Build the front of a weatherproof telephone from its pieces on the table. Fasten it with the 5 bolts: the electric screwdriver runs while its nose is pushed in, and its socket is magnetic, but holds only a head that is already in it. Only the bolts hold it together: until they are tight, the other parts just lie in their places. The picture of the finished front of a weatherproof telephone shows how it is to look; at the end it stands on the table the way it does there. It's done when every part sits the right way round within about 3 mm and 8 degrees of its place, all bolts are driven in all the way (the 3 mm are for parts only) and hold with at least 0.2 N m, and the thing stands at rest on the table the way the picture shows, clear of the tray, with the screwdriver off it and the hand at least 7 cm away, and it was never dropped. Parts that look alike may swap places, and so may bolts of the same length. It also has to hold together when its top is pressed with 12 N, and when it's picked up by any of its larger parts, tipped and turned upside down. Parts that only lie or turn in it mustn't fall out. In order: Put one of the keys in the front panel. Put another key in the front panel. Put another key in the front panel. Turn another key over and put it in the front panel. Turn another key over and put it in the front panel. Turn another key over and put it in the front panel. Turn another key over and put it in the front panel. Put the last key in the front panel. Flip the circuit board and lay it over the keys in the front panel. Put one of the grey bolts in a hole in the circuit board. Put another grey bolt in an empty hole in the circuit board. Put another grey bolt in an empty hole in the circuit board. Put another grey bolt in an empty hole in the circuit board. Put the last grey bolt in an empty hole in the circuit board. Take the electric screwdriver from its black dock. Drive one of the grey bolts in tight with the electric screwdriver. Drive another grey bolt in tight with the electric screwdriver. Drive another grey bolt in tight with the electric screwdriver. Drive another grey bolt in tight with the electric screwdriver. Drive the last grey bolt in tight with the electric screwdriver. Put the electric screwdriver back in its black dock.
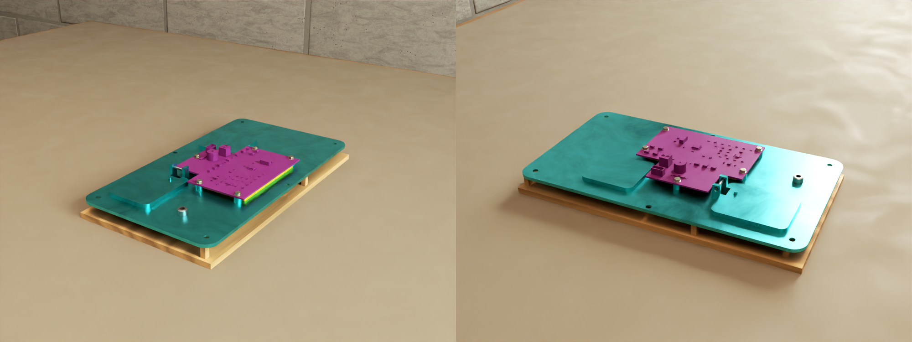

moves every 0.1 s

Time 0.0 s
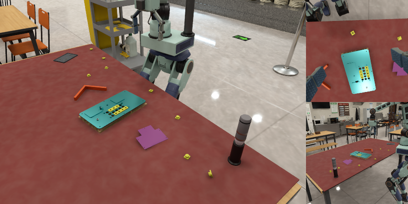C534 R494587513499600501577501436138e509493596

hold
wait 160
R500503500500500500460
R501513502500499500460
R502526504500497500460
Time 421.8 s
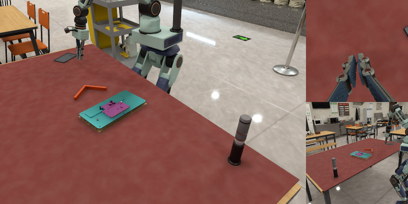C534 R382647597482598493427491567006e452511596

R529499459500500501500
R529498459499500502500
R530498459498500502500
R532497458497500503500
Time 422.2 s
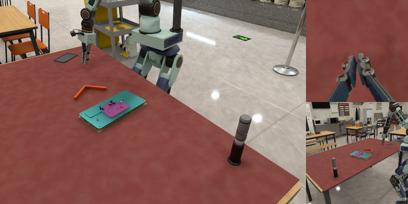C534 R395646579479597492427490568006e464509589

R531497457496500504500
R530496456495500504500
R527496457494499505500
R526497459493499505500
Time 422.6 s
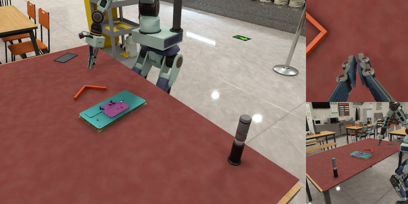C534 R408645560472595485427489568006e476506587

R526499460492499506500
R524500459492499506500
R522499457491499507500
R522498454490499508500e486502503
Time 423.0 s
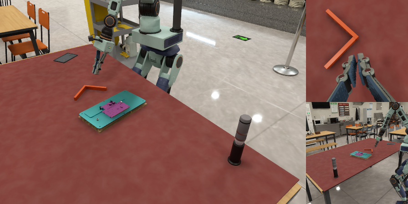C534 R419645542463589474428490569006e475505589

R521496453489499508500
R522499451488498508500
R519500451487498509500
R518498452487498509500
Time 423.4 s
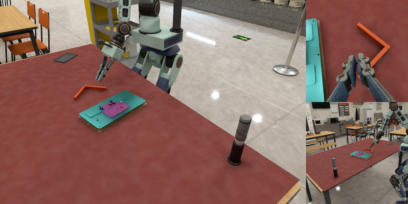C534 R428644521452578459428492569006e472510583

R518497454487498509500
R517498454487499510500
R517499454486499510500e511526468
R517501454486498510500
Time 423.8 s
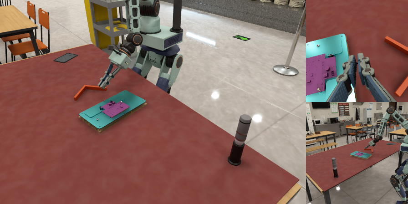C534 R436643501443561444428496569006e475519571

R516501456487498510500
R517501454487498510500
R520501453487498510500
R520502453487499510500
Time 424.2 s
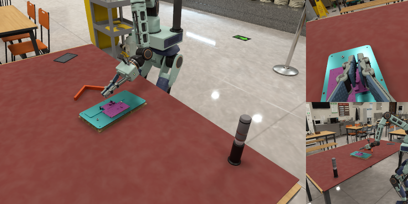C534 R444643480437539433427498568006e481535558

R518505456487499510500e522544474
R516511461489498509500
R512517471492498507500
R506520484495499504500
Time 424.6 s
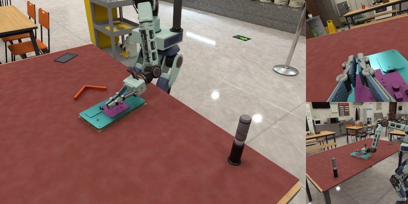C534 R451648464434520428426500568006e489554548

R502517494
R500510499
hold
hold
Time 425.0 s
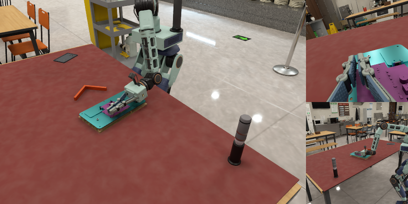C534 R452652462434517427426501567006e490560546

hold
hold
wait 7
R501501500
R502503499
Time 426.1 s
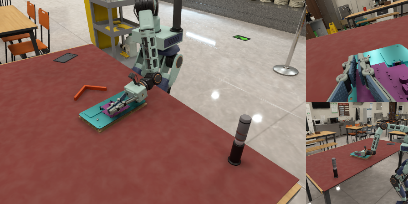C534 R452653462434518427426501567006e490560546

R502504499
R501504499
R501504500
hold
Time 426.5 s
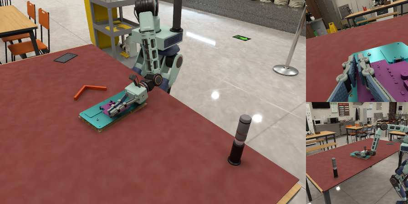C534 R453654462434518427426501567006e490562546

R500503501
R499503502
hold
R500500500
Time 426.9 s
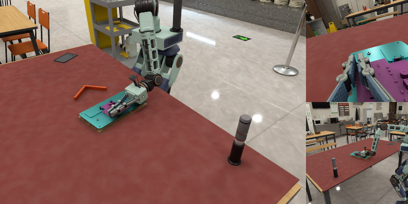C534 R453655462434518427426501567006e490562546

hold
hold
hold
hold
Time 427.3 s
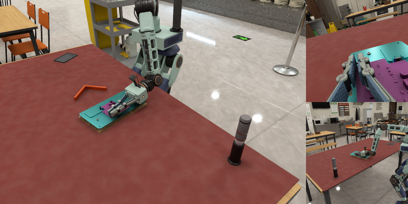C534 R453655462434518427426501567006e490562546

hold
hold
hold
hold
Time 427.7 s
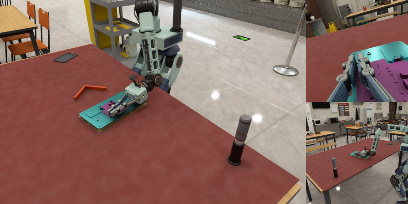C534 R453655462434518427426501567006e490562546

hold
hold
hold
hold
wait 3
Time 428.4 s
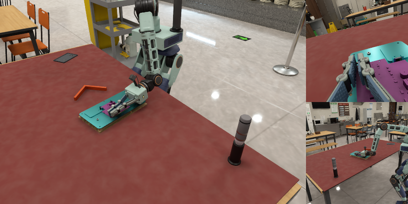C534 R453655462434518427426501567006e490562546

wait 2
R500501500
R499502500
hold
R500501500
hold
